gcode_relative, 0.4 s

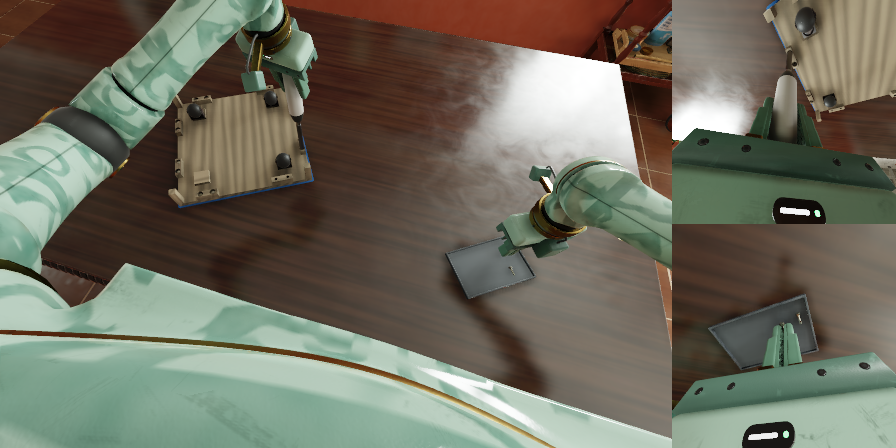R 429 -244 791, 0 0 -100, 46 -89 0, 3. L 562 228 944, 30 -6 -95, 17 98 0, 30. Base. Camera 138 18 1321, 42 13 -90, 29 -96 0

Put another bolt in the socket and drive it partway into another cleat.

T1 G91 G1 X0.0 Y0.0 Z0.0 A0.0 B0.0 C0.0 S5.5
T2 G91 G1 X-4.0 Y-0.6 Z-0.1 A0.0 B0.0 C0.0 S0.0
